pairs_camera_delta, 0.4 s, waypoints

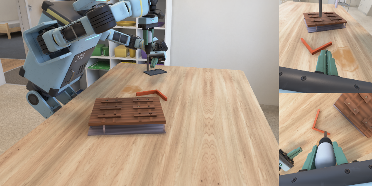R 44 -259 1215, 0 93 37, -57 31 -76, 36. L 79 -165 1448, -31 69 -65, -91 -1 42, 2. Base. Camera 1286, -1 -93 -38

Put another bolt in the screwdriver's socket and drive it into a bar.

R: position x=+15 y=-49 z=+62 rotation rx=+0.1 ry=+0.1 rz=-0.2 grip=-35 | L: position x=-21 y=+12 z=-72 rotation rx=-13.3 ry=-6.8 rz=+11.3 grip=+3 | base forward=+0 left=+0 turn_left=+0.0
